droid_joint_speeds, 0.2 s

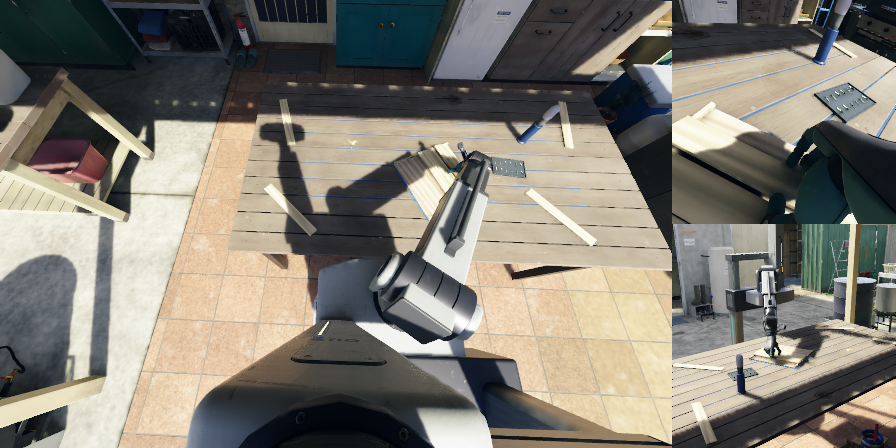R joints 34 70 125 0 -37 40, 627 -350 18, 24 30 -92, 42 -89 -18, 13, tips 18 24 105, 18 71 104, 7 33 70, -8 28 64, -17 31 57. Torso joints 690. Base. Camera 10 172 884, 36 1 -93, 3 -100 0

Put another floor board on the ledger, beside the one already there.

[0.00, -0.01, -0.002, 0.00, 0.01, 0.00, 1.00, 0.001, -0.015, 0.003, -0.003, 0.015, 0.005, 0.000, 0.000, 0.000, 0.000, 0.000, 0.000, 0.000, 0.000, 0.000, 0.000, 0.000, 0.000, 0.00]
